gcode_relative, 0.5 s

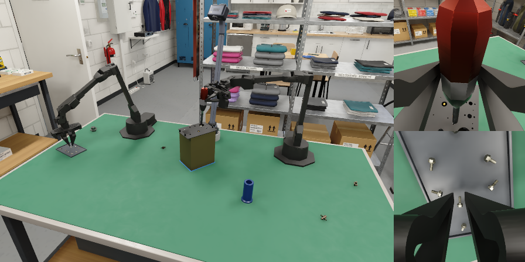R 356 -719 789, -2 -1 -100, 88 -47 -2, 11. L 233 13 1089, 82 -51 -26, -52 -85 4, 33. Camera 1341 318 1507, -85 -26 -45, -29 96 0

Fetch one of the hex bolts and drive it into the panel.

T1 G91 G1 X-0.3 Y0.0 Z-0.3
T2 G91 G1 X0.2 Y0.5 Z-3.1 A0.1 B-0.3 C-0.1 S27.9
